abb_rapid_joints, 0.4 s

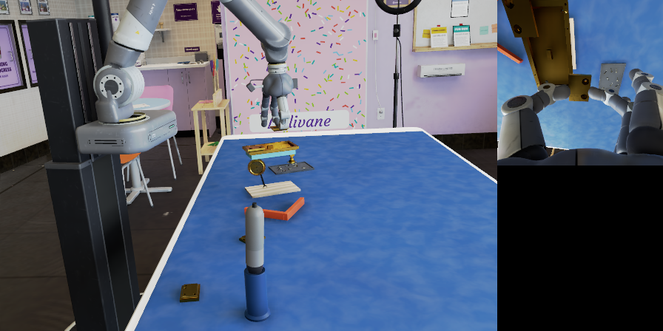R joints -9 23 23 114 -25 53 -91, 480 243 194, 0 2 -100, -44 90 2, 29, tips 0 -29 158, 30 95 176, 0 24 160, -30 94 176. Torso joints 747. Base. Camera 780 -1210 504, -26 92 -28, 96 26 -6
MoveAbsJ [-9.4,22.7,23.4,113.7,-24.8,52.9,-91.2], vmax, fine, tool0;
g_MoveTo 29.3;
Set_thumb [0.0,-28.7,158.1];
Set_index [30.3,94.8,176.4];
Set_middle [0.0,23.9,159.6];
Set_ring [-30.3,94.2,176.4];
Set_torso [747.1];
Set_base [0.0,0.0,0.0];

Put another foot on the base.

MoveAbsJ [-8.4,24.5,21.2,112.6,-24.7,52.2,-98.4], vmax, fine, tool0;
g_MoveTo 14.5;
Set_thumb [0.0,-22.2,155.3];
Set_index [30.3,95.2,176.1];
Set_middle [0.0,15.0,156.0];
